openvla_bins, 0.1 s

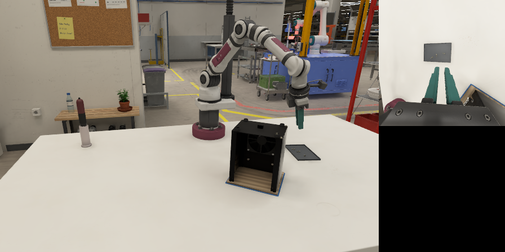R 429 -7 1003, 26 77 58, -2 61 -79, 13. Camera 497, -1 -94 -34

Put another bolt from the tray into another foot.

135 137 142 118 124 132 42
